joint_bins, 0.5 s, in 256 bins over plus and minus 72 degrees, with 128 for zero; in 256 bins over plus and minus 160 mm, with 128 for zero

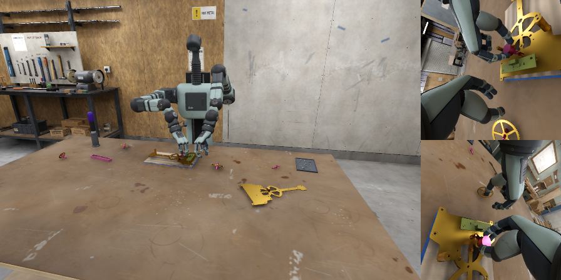R joints 87 26 98 89 63 17 -72, 560 -35 53, -2 -2 -100, 78 62 -3, 16, tips 12 24 104, 20 52 106, 5 54 105, -9 37 47. L joints 132 -12 3 92 -15 0 -38, 603 72 64, 22 22 -95, -65 76 2, 28, tips 13 -19 104, 20 -59 106, 5 -60 105, -8 -34 55. Torso joints 607. Base. Camera 1662 139 526, -94 -3 -34, -3 100 0

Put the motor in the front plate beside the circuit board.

126 130 128 129 126 127 127 3 128 128 128 128 128 128 128 128 128 128 128 128 128 128 128 128 128 128 128 89 128 128 128 128 128 128 128 128 128 128 128 128 128 128 128 128
